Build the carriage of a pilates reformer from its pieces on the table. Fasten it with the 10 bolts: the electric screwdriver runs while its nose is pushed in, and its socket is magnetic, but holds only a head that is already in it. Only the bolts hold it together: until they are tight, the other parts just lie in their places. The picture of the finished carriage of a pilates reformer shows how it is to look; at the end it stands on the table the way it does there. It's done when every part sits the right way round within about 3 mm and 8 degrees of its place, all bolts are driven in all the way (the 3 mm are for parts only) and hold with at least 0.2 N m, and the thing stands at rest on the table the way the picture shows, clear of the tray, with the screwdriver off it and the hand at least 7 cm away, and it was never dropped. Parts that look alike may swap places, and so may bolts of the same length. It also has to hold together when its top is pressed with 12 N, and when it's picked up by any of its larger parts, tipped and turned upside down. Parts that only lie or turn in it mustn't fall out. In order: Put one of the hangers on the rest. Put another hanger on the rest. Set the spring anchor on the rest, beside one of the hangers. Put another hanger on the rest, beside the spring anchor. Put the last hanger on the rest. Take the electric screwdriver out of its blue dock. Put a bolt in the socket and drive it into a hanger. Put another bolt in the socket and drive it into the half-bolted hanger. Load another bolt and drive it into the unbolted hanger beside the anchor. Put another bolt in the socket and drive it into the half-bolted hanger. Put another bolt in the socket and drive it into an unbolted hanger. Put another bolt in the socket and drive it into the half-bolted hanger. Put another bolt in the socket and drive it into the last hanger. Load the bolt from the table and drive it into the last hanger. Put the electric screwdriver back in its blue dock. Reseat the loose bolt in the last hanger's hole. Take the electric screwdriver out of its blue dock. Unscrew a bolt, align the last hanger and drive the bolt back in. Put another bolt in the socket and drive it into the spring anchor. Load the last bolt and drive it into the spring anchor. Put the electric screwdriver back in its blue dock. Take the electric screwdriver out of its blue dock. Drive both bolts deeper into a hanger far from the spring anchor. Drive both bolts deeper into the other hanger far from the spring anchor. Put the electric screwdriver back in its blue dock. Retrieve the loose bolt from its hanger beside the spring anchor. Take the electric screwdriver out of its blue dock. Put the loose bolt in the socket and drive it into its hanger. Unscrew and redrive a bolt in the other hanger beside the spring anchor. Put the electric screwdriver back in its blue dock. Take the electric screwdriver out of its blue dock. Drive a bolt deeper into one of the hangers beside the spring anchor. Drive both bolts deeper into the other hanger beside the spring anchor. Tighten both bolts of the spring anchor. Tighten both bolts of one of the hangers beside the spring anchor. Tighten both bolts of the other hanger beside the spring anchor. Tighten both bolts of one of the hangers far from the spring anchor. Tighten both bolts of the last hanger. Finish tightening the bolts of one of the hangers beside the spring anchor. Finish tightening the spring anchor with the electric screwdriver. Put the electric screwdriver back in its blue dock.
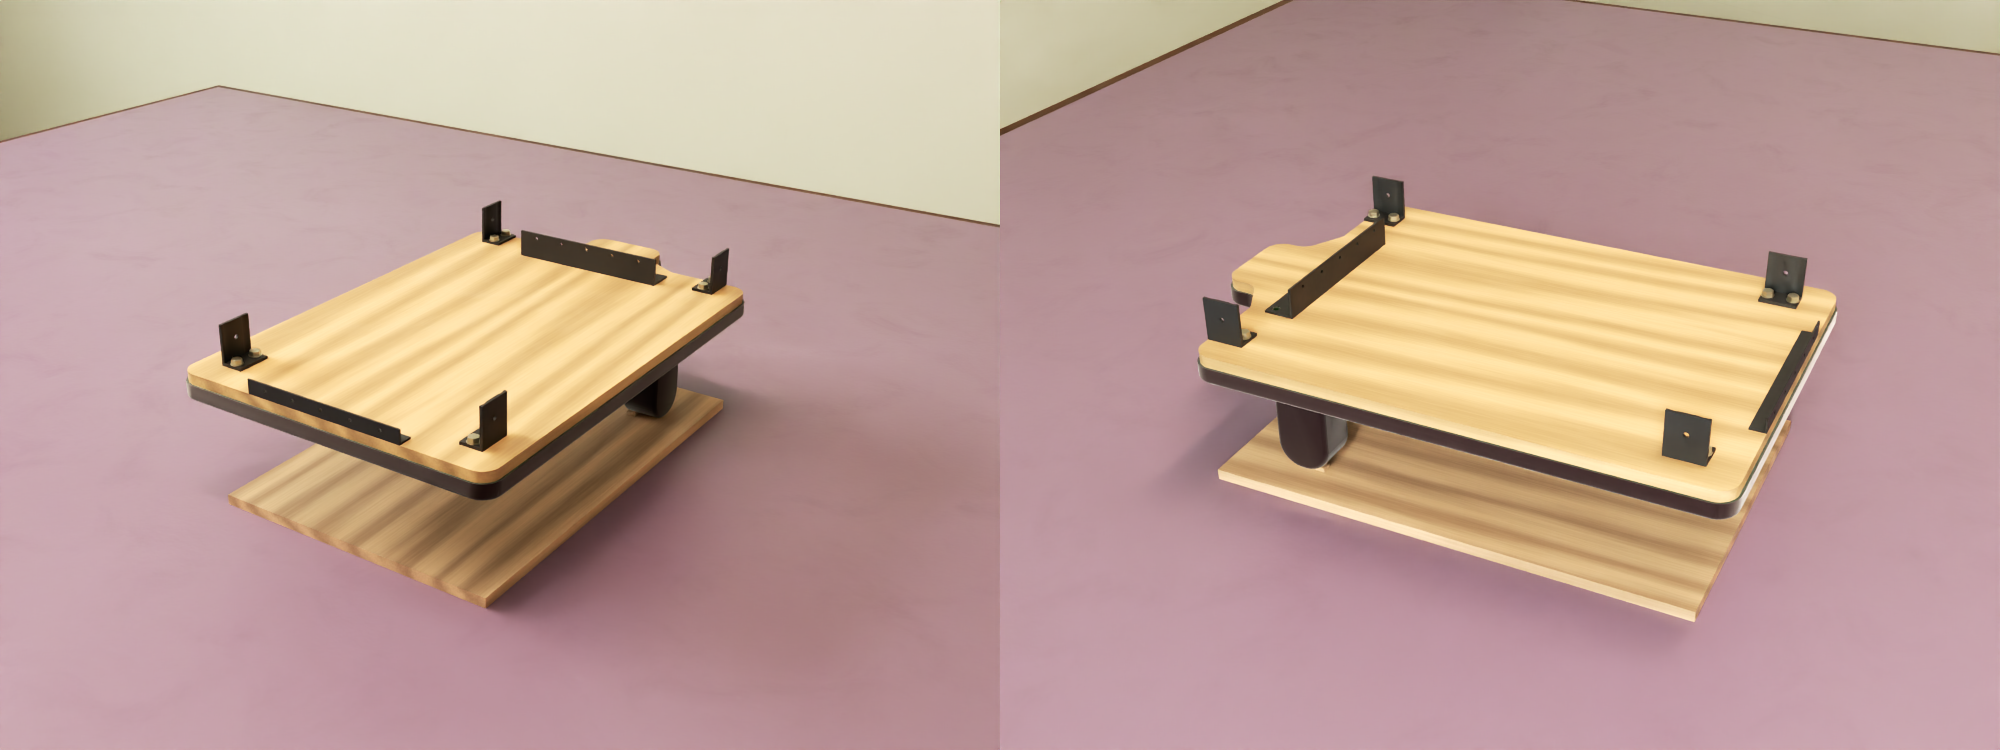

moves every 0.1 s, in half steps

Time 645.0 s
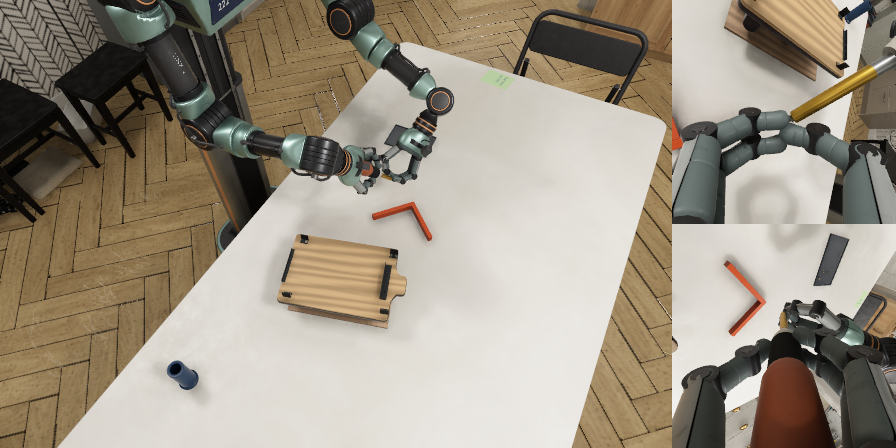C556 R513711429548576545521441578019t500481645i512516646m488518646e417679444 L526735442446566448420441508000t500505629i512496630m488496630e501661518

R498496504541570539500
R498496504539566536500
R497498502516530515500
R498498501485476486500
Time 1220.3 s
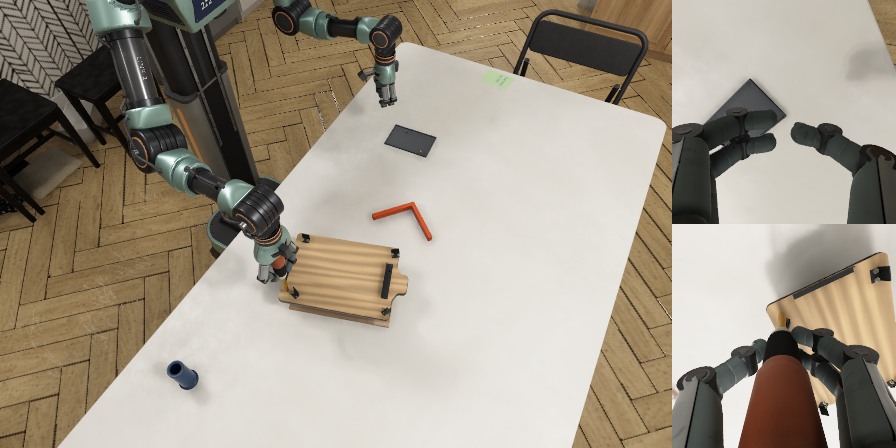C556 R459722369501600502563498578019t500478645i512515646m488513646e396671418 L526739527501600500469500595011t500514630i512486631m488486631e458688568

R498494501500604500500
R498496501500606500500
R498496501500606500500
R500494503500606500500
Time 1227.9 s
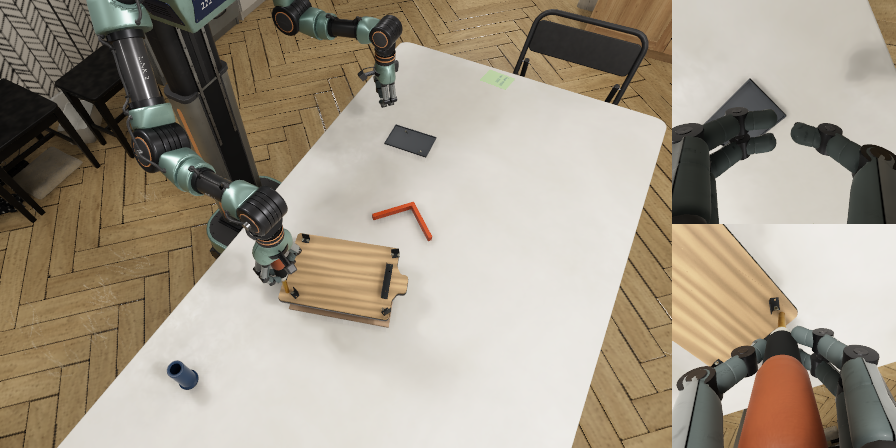C556 R458723369498600498428498430019t500478645i512515646m488513646e397672419 L526739527501600500469500595011t500514630i512486631m488486631e458688568

R501496502500420500500
R500496503500460500500
hold
hold
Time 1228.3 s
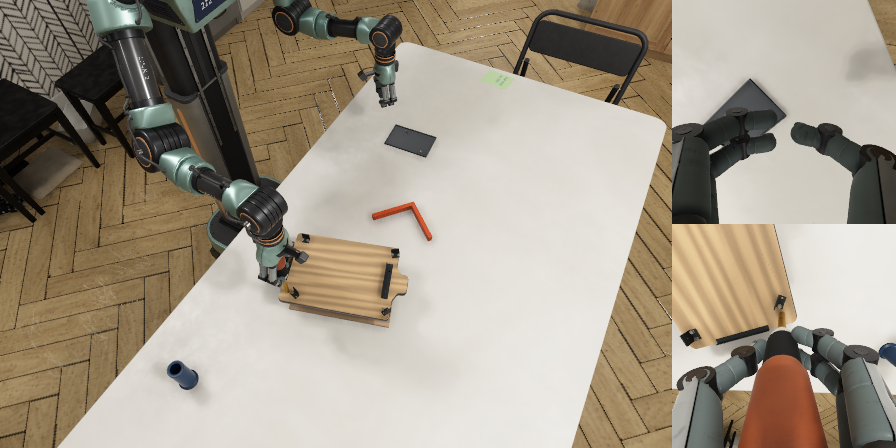C556 R458723369499600498458498409019t500478645i512515646m488513646e397672420 L526739527501600500469500595011t500514630i512486631m488486631e458688568

hold
R498496501500498500500
R498496501500470500500
R498498501500432500500
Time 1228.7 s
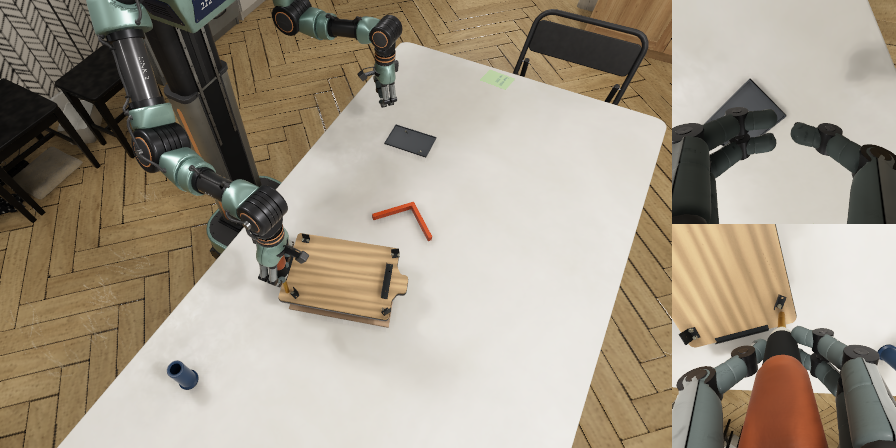C556 R458723369499600498464498407019t500478645i512515646m488513646e397672420 L526739527501600500469500595011t500514630i512486631m488486631e458688568

R500498503500406500500
R500498503500400500500
R500498503502398499500
R500498503502398499500
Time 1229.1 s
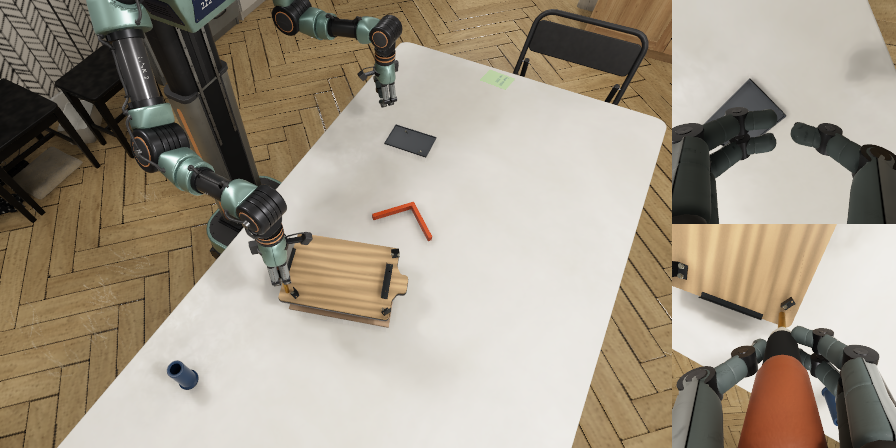C556 R458723369500600498530498405019t500478645i512515646m488513646e397672420 L526739527501600500469500595011t500514630i512486631m488486631e458688568

R500498503500398500500
R500498503500400500500
R500498503500428500500
R500498503500466500500
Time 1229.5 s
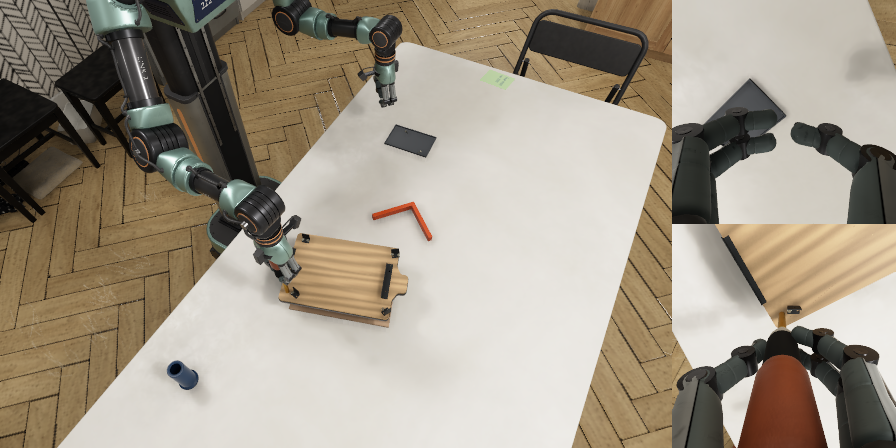C556 R459723369502600499582498443019t500478645i512515646m488513646e396672419 L526739527501600500469500595011t500514630i512486631m488486631e458688568

hold
hold
hold
R498498501502494499500
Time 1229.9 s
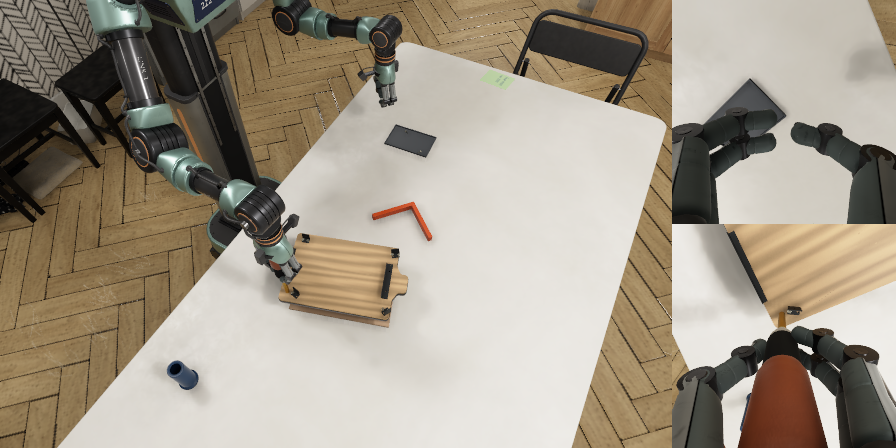C556 R459723369502600499584498446019t500478645i512515646m488513646e396672420 L526739527501600500469500595011t500514630i512486631m488486631e458688568

R498498504502462499500
R498498504500424500500
R500498503500402500500
R500498503500400500500
